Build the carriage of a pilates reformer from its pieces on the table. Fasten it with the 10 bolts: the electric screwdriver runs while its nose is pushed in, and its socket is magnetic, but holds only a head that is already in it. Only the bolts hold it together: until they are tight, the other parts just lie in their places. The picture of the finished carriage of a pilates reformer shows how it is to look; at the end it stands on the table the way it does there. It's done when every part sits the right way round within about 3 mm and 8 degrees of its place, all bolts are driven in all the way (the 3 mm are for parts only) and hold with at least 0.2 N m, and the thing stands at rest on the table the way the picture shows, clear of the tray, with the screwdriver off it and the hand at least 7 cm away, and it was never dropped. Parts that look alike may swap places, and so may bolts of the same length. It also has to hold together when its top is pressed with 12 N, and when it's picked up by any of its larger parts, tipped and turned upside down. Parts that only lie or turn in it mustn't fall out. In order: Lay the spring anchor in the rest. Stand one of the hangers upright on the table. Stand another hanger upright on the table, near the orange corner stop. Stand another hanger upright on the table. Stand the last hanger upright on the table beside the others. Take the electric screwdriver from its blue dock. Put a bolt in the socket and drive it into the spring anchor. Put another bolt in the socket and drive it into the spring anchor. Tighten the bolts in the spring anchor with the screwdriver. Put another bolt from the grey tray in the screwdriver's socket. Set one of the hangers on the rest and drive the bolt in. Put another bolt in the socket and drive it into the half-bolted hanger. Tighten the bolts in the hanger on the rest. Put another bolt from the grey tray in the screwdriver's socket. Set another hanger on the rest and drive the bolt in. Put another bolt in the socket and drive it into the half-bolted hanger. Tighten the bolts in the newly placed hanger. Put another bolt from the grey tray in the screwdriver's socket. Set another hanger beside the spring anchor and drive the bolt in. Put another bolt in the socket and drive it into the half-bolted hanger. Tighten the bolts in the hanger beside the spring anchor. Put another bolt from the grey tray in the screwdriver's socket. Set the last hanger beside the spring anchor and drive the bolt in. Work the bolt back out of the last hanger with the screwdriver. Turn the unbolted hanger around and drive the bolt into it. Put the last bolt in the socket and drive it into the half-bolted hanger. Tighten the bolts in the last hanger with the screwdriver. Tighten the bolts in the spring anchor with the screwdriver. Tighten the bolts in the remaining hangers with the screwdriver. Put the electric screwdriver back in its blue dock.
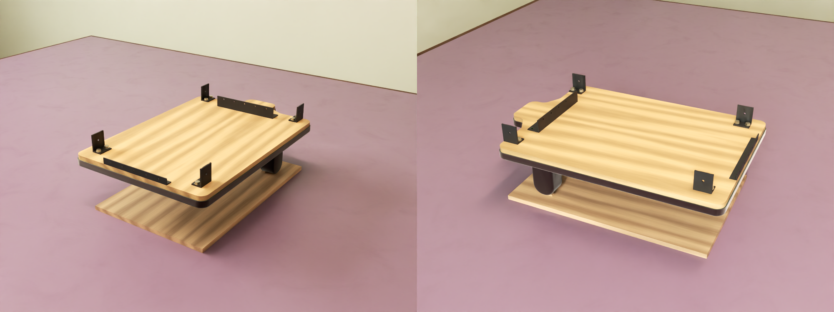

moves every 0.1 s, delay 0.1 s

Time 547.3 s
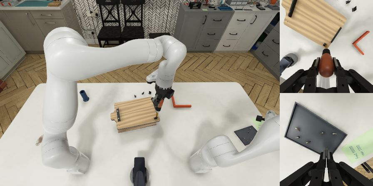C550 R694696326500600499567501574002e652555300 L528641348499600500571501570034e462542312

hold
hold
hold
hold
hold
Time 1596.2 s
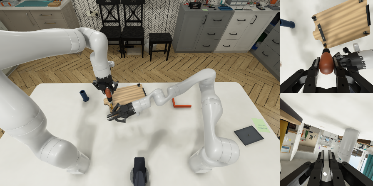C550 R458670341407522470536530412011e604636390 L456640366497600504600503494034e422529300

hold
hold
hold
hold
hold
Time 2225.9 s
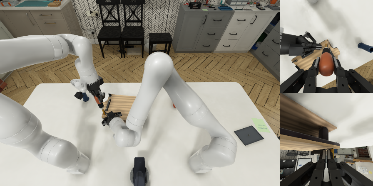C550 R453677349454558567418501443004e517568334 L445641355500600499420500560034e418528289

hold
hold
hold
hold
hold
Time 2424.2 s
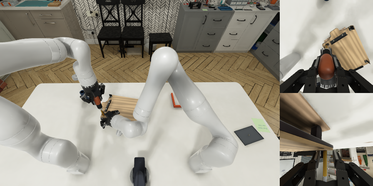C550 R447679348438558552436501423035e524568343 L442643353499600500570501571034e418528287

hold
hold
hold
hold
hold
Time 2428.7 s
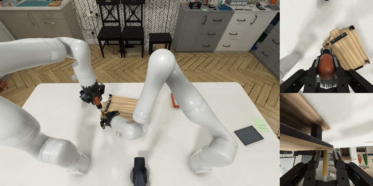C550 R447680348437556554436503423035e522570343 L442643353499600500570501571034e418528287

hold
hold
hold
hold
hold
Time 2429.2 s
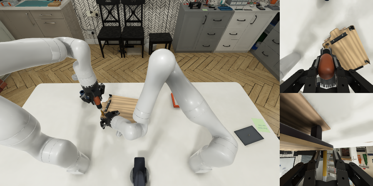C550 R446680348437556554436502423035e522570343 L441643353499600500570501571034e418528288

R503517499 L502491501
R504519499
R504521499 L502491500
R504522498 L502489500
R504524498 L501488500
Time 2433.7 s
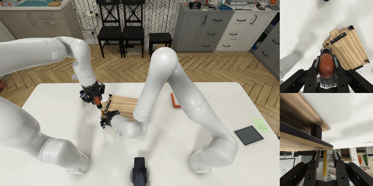C550 R447679348438558553436501423034e523569343 L442643353499600500570501571034e418528287

hold
hold
hold
hold
hold
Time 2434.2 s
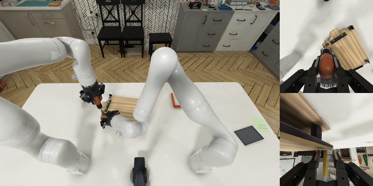C550 R447679348438558553436501423034e524569343 L442643353499600500570501571034e418528287

hold
hold
hold
hold
hold
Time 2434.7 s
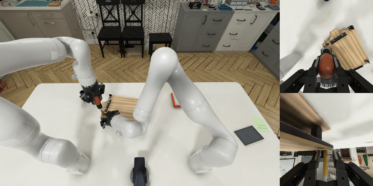C550 R447679348438558553436501423034e524569343 L442643353499600500570501571034e418528287

hold
hold
hold
hold
hold
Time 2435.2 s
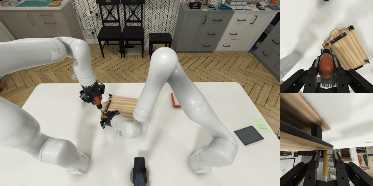C550 R447679348438558553436501423034e523569343 L442643353499600500570501571034e418528287

hold
hold
hold
hold
hold
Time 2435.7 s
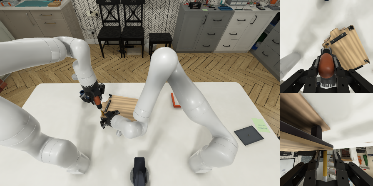C550 R447679348438558553436501423034e524569343 L442643353499600500570501571034e418528287

L500500500
hold
hold
hold
hold
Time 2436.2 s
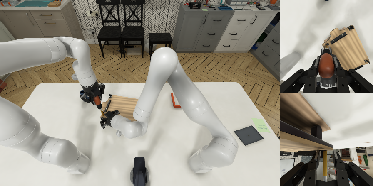C550 R447679348438558553436501423034e524569343 L442643353499600500570501571034e418528287

hold
hold
hold
hold
hold
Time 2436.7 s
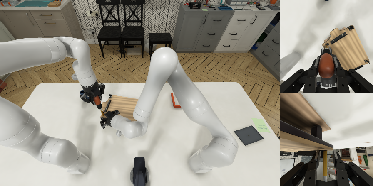C550 R447679348438558553436501423034e524569343 L442643353499600500570501571034e418528287

hold
hold
hold
hold
hold
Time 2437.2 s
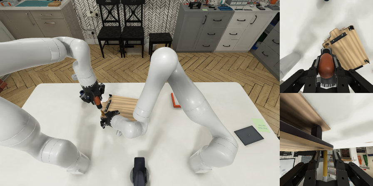C550 R447679348438558553436501423034e523569343 L442643353499600500570501571034e418528287

hold
hold
hold
hold
hold
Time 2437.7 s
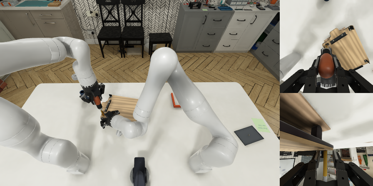C550 R447679348438558553436501423034e523569343 L442643353499600500570501571034e418528287

hold
hold
hold
hold
hold
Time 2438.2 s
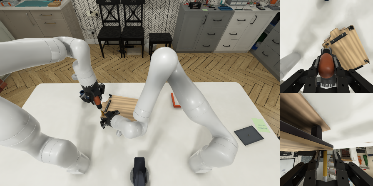C550 R447679348438558553436501423034e524569343 L442643353499600500570501571034e418528287

hold
hold
hold
hold
hold
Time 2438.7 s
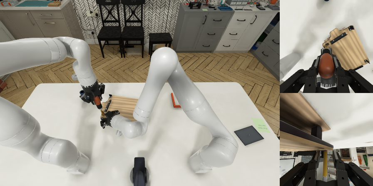C550 R447679348438558553436501423034e524569343 L442643353499600500570501571034e418528287

hold
hold
hold
hold
hold
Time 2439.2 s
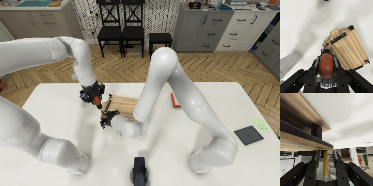C550 R447679348438558553436501423034e524569343 L442643353499600500570501571034e418528287

hold
hold
hold
hold
hold
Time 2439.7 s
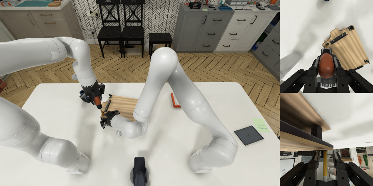C550 R447679348438558553436501423034e523569343 L442643353499600500570501571034e418528287

hold
hold
hold
hold
hold
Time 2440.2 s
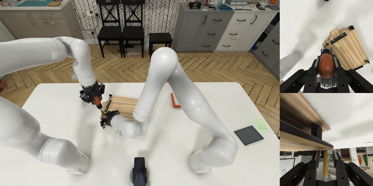C550 R447679348438558553436501423034e523569343 L442643353499600500570501571034e418528287

hold
hold
hold
hold
hold
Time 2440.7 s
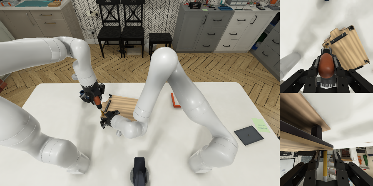C550 R447679348438558553436501423034e524569343 L442643353499600500570501571034e418528287

hold
hold
hold
hold
hold
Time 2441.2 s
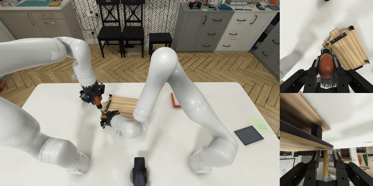C550 R447679348438558553436501423034e524569343 L442643353499600500570501571034e418528287

hold
hold
hold
hold
hold
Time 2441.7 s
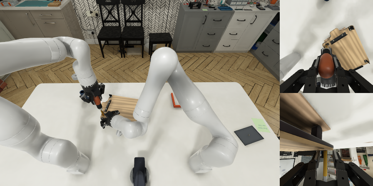C550 R447679348438558553436501423034e524569343 L442643353499600500570501571034e418528287

hold
hold
hold
hold
hold
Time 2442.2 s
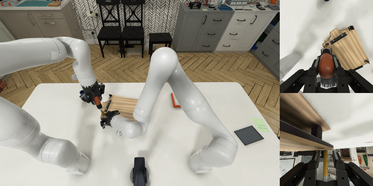C550 R447679348438558553436501423034e523569343 L442643353499600500570501571034e418528287

hold
hold
hold
hold
hold
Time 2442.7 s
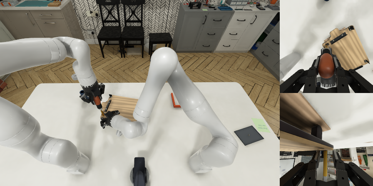C550 R447679348438558553436501423034e524569343 L442643353499600500570501571033e418528287

hold
hold
hold
hold
hold
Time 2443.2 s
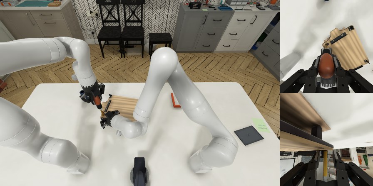C550 R447679348438558553436502423034e523569343 L442643353499600500570501571034e418528287

hold
hold
hold
hold
hold
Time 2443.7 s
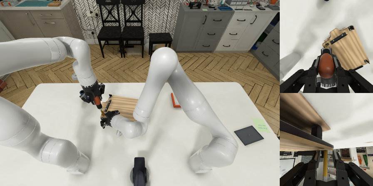C550 R447679348438558553436501423034e523569343 L442643353499600500570501571034e418528287

hold
hold
hold
hold
hold
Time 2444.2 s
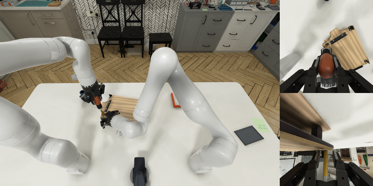C550 R447679348438558553436502423034e523569343 L442643353499600500570501571034e418528287

hold
hold
hold
hold
hold
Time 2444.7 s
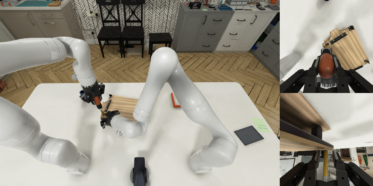C550 R447679348438558553436501423034e524569343 L442643353499600500570501571034e418528287

hold
hold
hold
hold
R500503500 L501500501
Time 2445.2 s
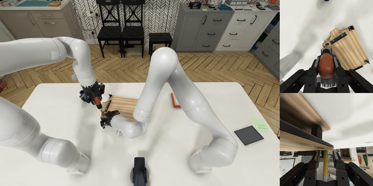C550 R447679348438558553436501423034e524569343 L442643353499600500570501571034e418528287

R500505500 L501500502499500500500
R500506500 L502499502
R501508500 L502499503498500500500
R501509500 L502499503498500501500
R501510500 L503499503
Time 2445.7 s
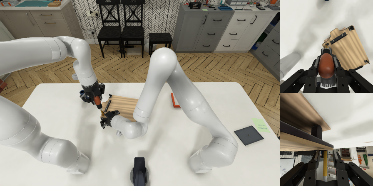C550 R447679348437557553436502423034e523569343 L442643353498600499570502571034e418528288

R501512500 L503499503498500501500
R501513500 L503499503
R501514499 L503499503498500501500
R502516499 L504499504
L504499504498500501500
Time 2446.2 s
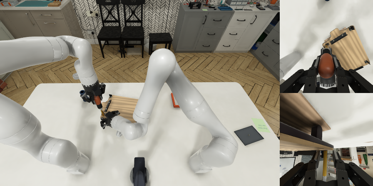C550 R447680348437556554436502423035e522570343 L442643353497600499570503571034e418528289

hold
hold
L503499503
hold
hold
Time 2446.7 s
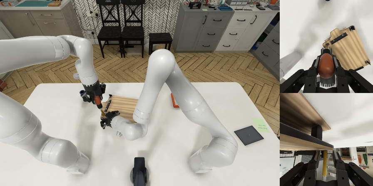C550 R447680348437556554436503423035e522570343 L442643354497600498570504572034e418528290

hold
hold
hold
hold
hold
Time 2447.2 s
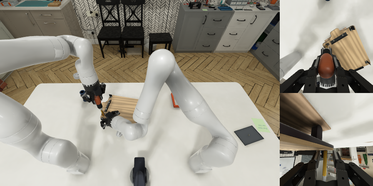C550 R447680348437556554436503423035e522570343 L442643354497600498570504572034e418528290

hold
hold
hold
hold
hold
